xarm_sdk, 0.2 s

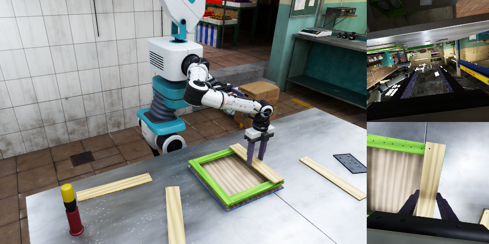R 132 -604 820, 0 0 -100, 100 -5 0, 56. L 390 -164 918, 0 -100 1, 100 0 0, 76. Base. Camera -679 -1300 1555, 46 75 -47, 86 -51 2
right.set_servo_cartesian([132.2, -603.8, 820.0, 180.0, 0.0, 87.4])
right.set_gripper_position(374)
left.set_servo_cartesian([390.1, -164.3, 918.0, 31.2, 89.5, -59.0])
left.set_gripper_position(508)
base.move(0.0, 0.0, 0.0)

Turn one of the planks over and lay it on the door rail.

right.set_servo_cartesian([132.5, -603.5, 814.6, 180.0, 0.0, 87.4])
right.set_gripper_position(308)
left.set_servo_cartesian([390.2, -164.2, 918.1, 30.8, 89.5, -59.4])
